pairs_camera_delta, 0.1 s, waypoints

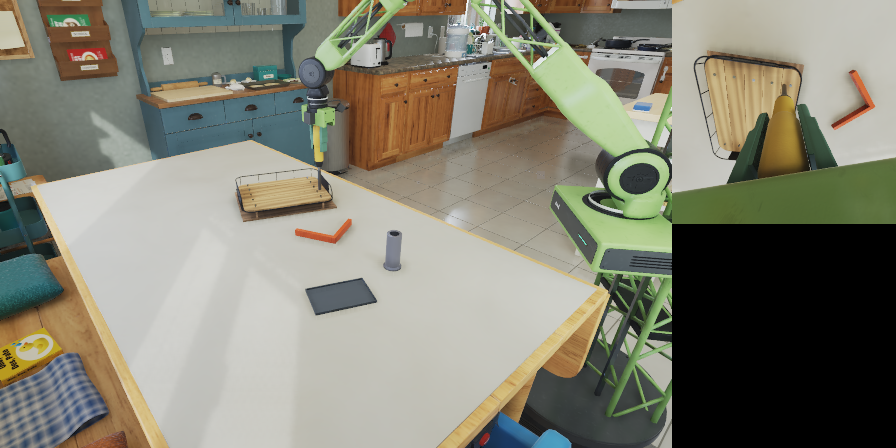R -55 -241 1326, 1 88 47, 66 35 -67, 34. Base. Camera 600, -1 -89 -47

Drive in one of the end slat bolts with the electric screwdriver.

position x=+2 y=+9 z=-9 grip=-34 | base forward=+0 left=+0 turn_left=+0.0
